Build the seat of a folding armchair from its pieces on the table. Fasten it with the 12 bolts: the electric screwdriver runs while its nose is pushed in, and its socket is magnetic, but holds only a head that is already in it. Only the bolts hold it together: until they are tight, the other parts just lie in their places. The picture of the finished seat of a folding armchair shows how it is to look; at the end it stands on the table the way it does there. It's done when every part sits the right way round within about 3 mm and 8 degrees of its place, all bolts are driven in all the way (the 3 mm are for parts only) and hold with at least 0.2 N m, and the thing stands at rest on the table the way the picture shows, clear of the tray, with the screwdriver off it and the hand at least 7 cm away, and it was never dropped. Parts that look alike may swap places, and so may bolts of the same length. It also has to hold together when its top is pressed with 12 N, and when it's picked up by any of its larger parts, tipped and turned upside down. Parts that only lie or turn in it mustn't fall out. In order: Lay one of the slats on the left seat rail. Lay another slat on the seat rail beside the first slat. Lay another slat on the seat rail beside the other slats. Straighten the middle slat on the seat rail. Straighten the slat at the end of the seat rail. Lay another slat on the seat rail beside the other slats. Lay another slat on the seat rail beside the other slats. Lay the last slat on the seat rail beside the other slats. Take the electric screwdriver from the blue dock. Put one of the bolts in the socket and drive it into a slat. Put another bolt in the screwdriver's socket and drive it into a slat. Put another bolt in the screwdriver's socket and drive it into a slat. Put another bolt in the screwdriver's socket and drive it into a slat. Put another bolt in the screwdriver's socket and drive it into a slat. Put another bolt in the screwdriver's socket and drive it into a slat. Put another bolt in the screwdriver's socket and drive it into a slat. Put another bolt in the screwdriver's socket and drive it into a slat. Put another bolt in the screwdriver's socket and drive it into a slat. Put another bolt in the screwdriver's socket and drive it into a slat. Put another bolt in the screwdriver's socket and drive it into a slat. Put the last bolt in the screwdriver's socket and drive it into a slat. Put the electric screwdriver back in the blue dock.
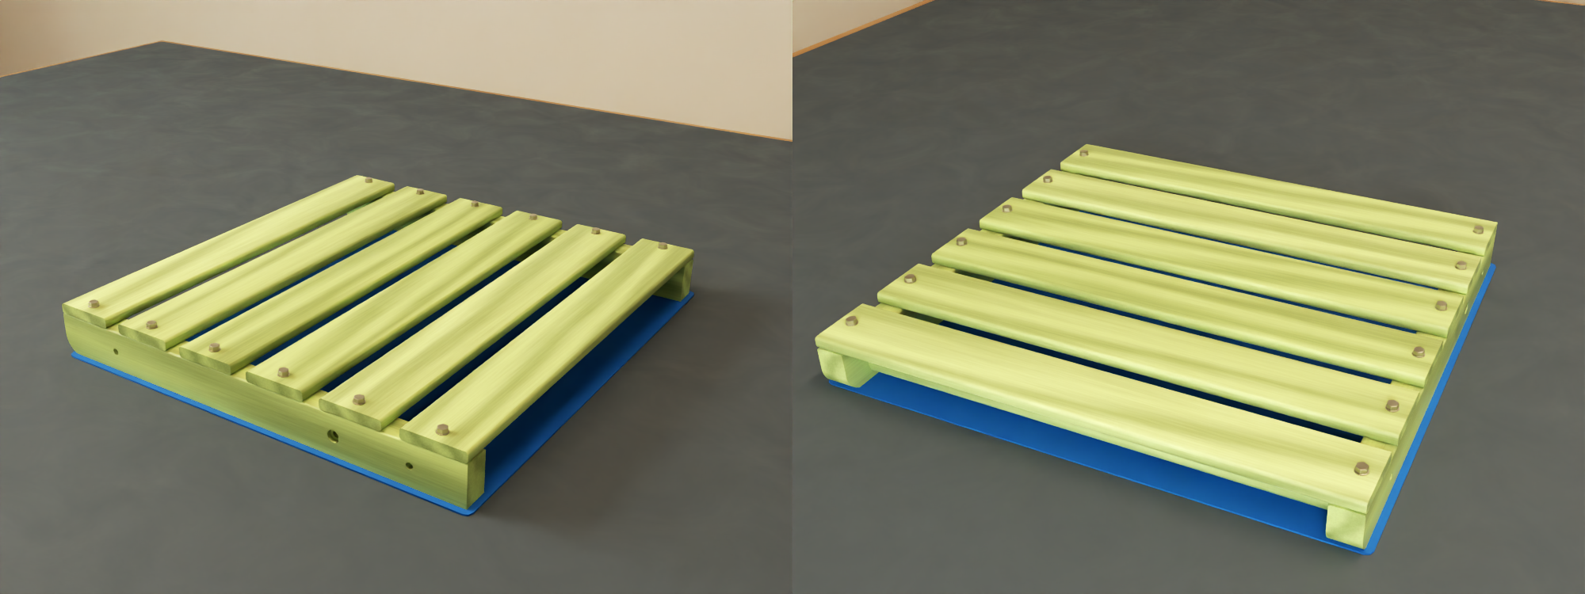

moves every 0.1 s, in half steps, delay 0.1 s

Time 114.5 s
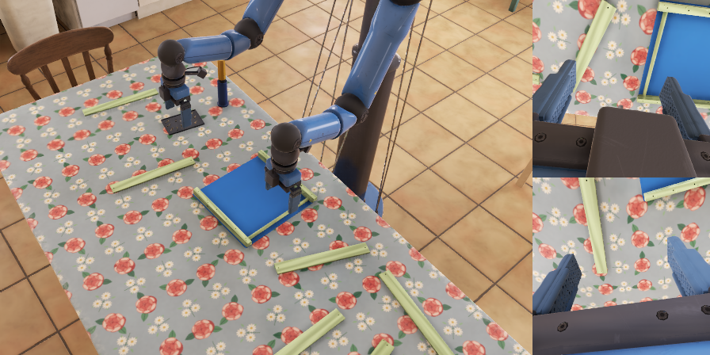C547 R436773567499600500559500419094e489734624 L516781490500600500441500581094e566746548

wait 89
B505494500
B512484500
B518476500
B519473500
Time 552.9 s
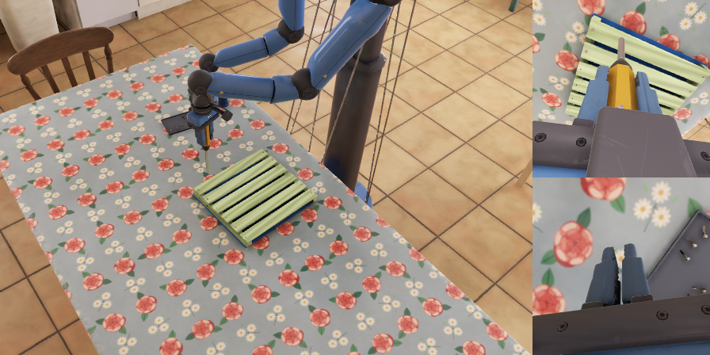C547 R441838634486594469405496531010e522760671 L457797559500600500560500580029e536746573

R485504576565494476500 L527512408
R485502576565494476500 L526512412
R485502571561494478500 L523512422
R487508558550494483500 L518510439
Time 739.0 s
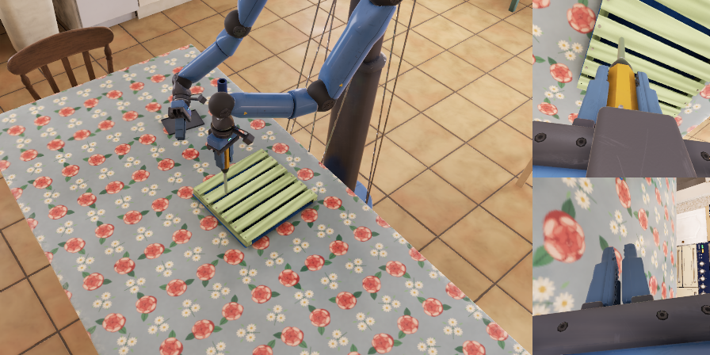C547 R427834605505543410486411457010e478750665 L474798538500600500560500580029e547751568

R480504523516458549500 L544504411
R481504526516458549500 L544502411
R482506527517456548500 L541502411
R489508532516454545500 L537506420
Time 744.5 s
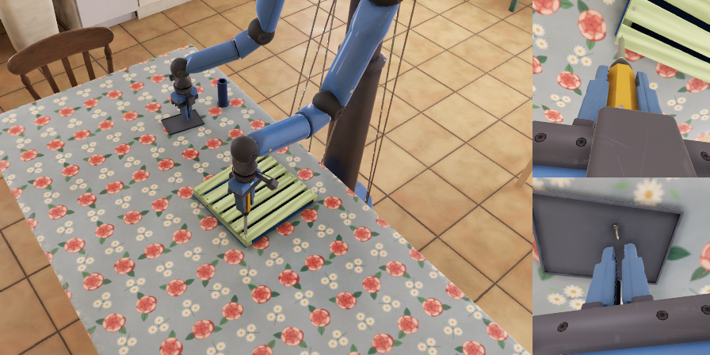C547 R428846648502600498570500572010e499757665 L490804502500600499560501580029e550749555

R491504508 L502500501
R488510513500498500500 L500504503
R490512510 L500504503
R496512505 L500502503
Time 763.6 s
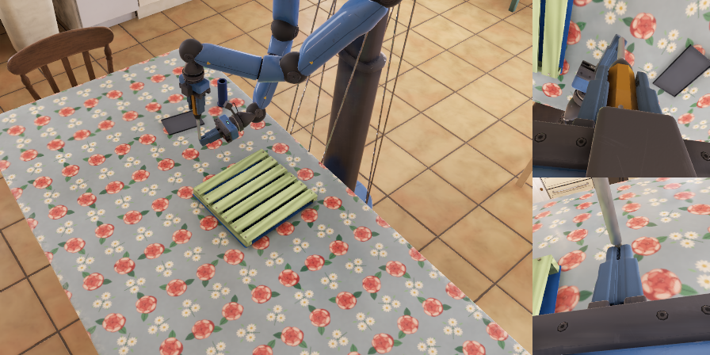C547 R447829597416518449448500586002e521759674 L447791596500600500422500563029e526740588

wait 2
L502500501
L500498503
hold
L499498502
hold
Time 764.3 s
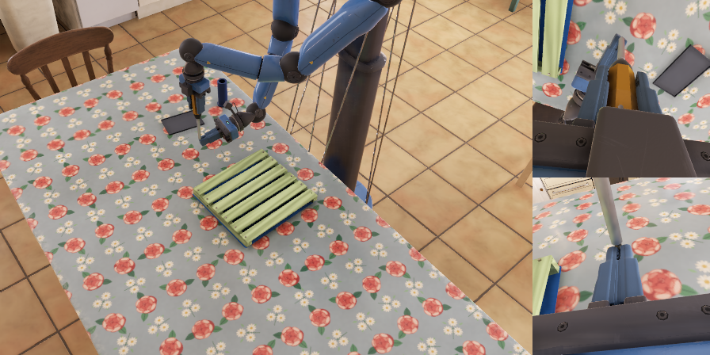C547 R447829597416518449448500586002e521759674 L447791596500600500422500563029e526740588

L502498501
L503498500500504500500
L502500501500520500500
L500500503500532500500
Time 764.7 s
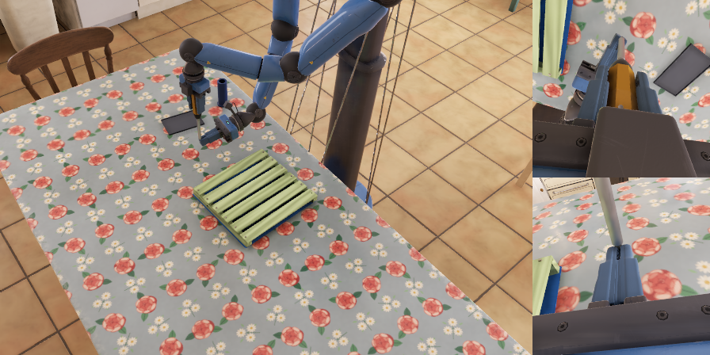C547 R447829596416518449448500586002e521759674 L447791596500600500427500568029e526740588

L497500500500536500500
L497500498500536500500
L500500497500536500500
L503500500499536502500
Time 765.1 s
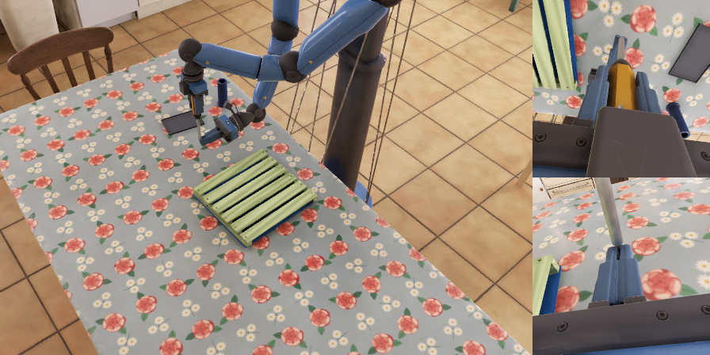C547 R447829596416518449448500586002e521759674 L446791596501600500448500585029e525739588

L503500502499536502500
L502500504500536500500
L500500503500536500500
R500496500499498502500 L499500502500536500500
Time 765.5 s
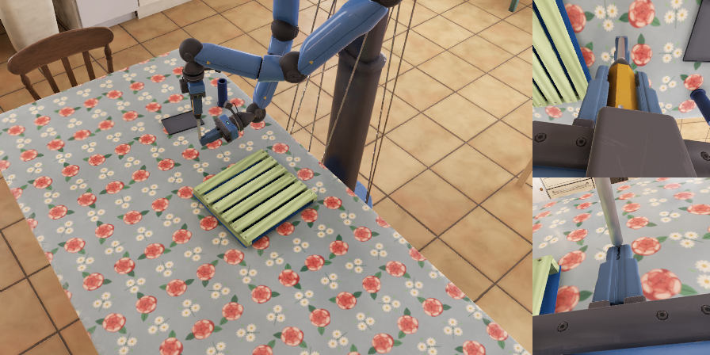C547 R447829597416518449448500586001e521759674 L447791596500600500473500596029e526740588

L500500500500536500500
L500500500500536500500
R503498500 L503500500500536500500
L503500500500536500500
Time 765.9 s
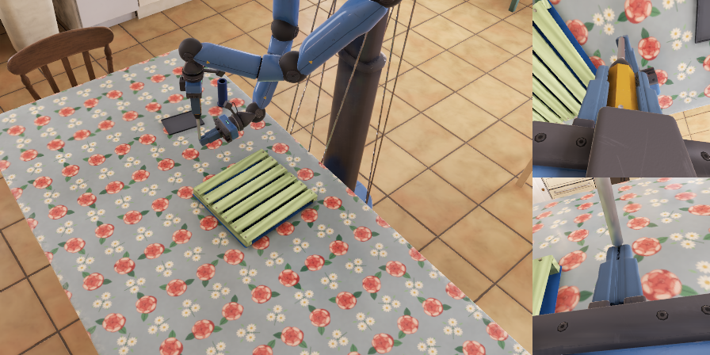C547 R447829597416518449448500585001e521759674 L447791596500600500501500600029e526740588

L502500501500536500500
L500500500500536500500
L500500500500536500500
L500500500502534501500
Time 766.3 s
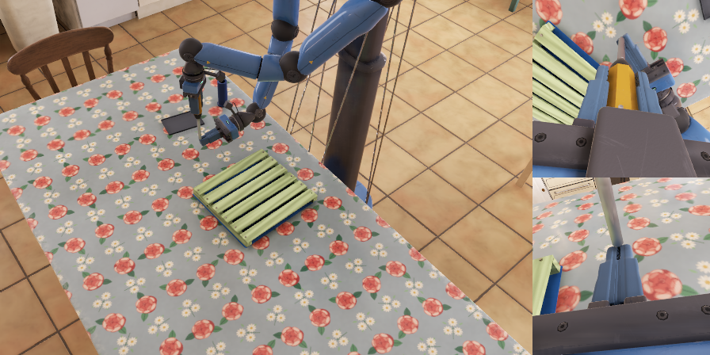C547 R447829596416517449448500585002e521759674 L447791596500600500529500596029e526740588

L500498500500534500500
L500498500500536500500
L500496500500536500500
L500496500500530500500
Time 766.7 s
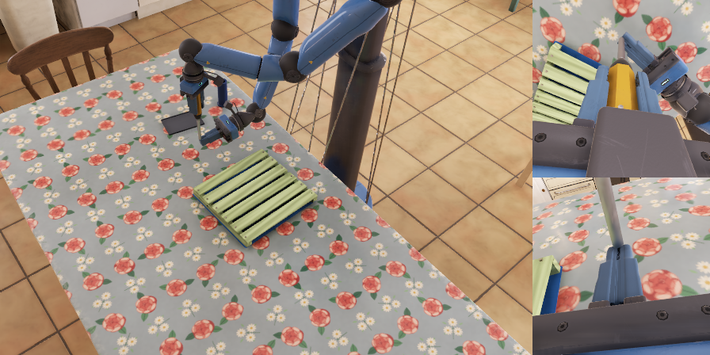C547 R447829596416517449448500585001e521759674 L447791596500600500554500584029e525740588

L500496500500516500500
hold
hold
hold
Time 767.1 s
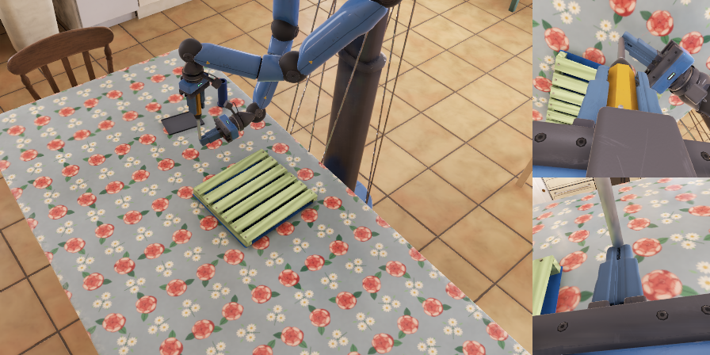C547 R447829596416517448448500585002e521759674 L447791596501600500560499580029e525739588

L502498501499500502500
hold
hold
hold
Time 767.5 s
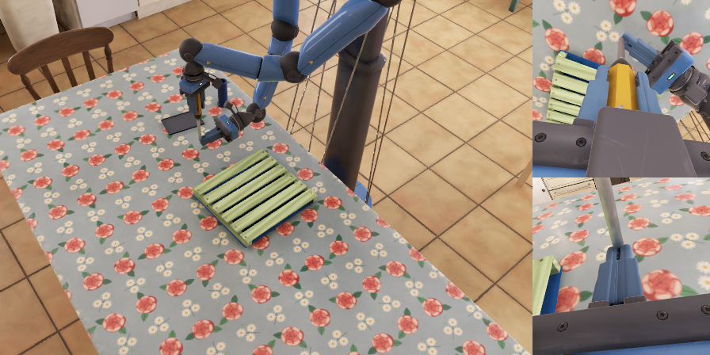C547 R447829596416517448448500585002e521759674 L447792596500600500560500580029e526740588

hold
R500500500500500500515
R500500500500500500508
hold
L500496500
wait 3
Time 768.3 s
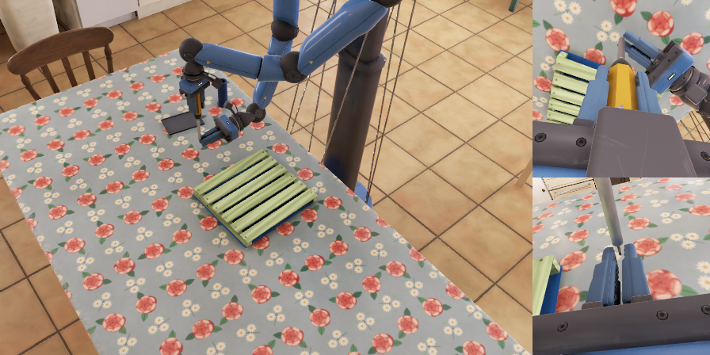C547 R447829597416517448448500585010e521759674 L447791596500600500560500580029e526740589

hold
hold
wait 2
R512502507
R528506516500502500540
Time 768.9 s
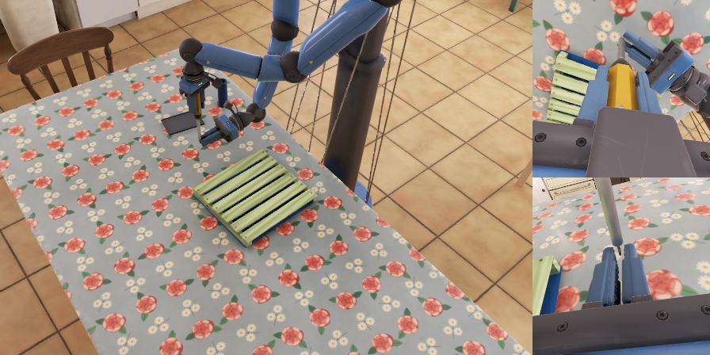C547 R448829597416517448448500585010e521759674 L447791596500600500560500580029e526740589

R520490517500504500540 L516500492
R494462508500504500540 L538502483
R462444507500510500540 L563506472
R439436512500516500500 L588510463
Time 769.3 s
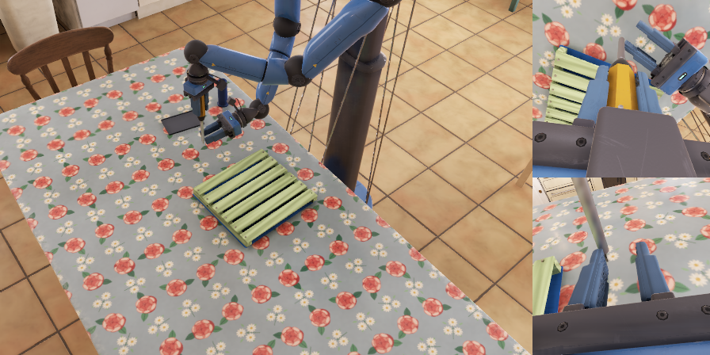C547 R449825600415518451450500587040e523759679 L451791594497600499559503580029e530743588

R448434529499518502500 L609520461
R483444557500518500500 L596510455
R506460562500514500500 L595508453
R511472548499508502500 L596506455
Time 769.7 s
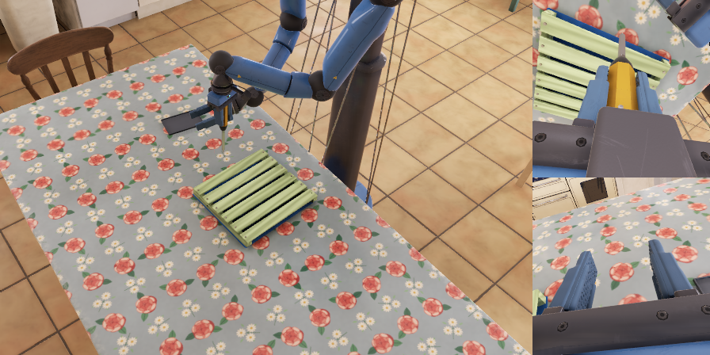C547 R442811610409518462462500592058e530757688 L475795583499600500560500580029e553755583

R510484527499504502500 L598506456
L596508455
L595510453
L595512453
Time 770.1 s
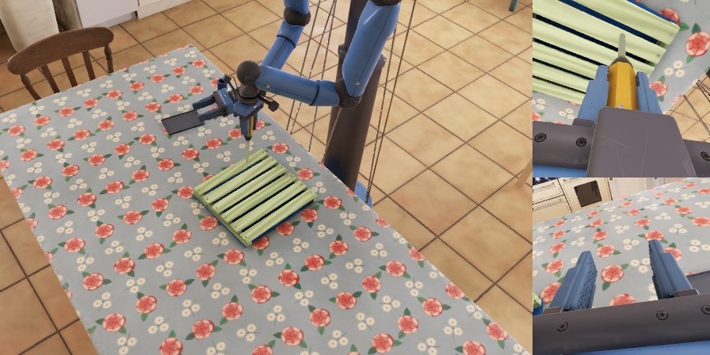C547 R443809613408518464463500593058e532756691 L496796573499600500560500580029e572759582

L595512456
L595510456
L595508456
L594506458
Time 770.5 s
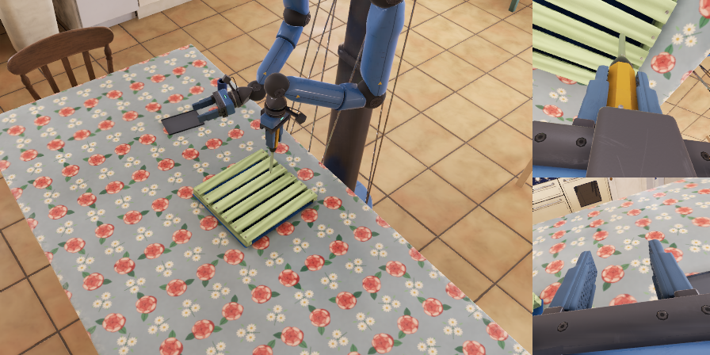C547 R443810613408517464463500593058e532756691 L517799563499600500560500580029e591759585

L595508456
L595508456
L590506460
L580506463
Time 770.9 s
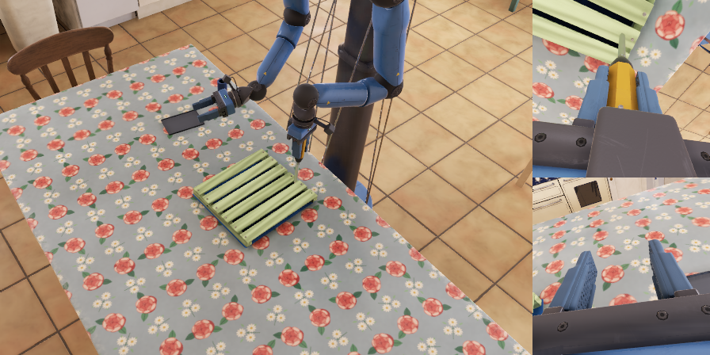C547 R443810613408517464463500593058e532756691 L537801553499600500560500580029e603756597

L555508473
L527512488
L509510494
L502506497
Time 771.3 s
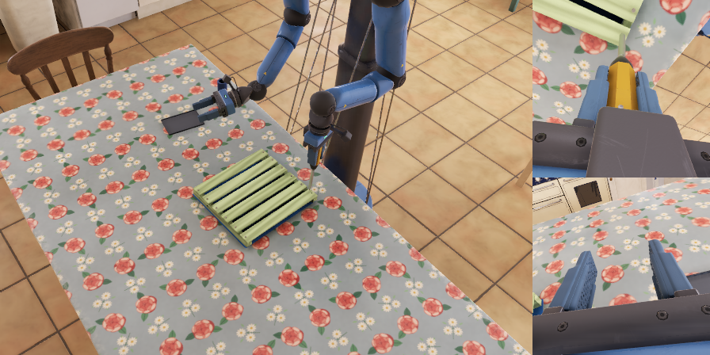C547 R443810613408517464463500593058e532756691 L545803550500600500560500580029e604755602

L501504498
L502502501
hold
L502498501
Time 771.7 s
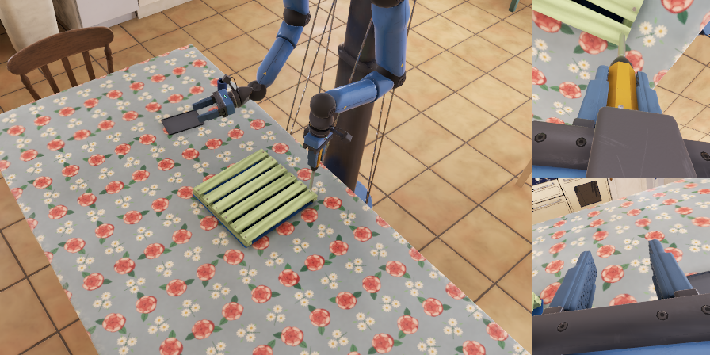C547 R443810613408517464463500593058e532756691 L545804550500600500560500580029e605755603

hold
hold
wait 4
L502500501
L504502498
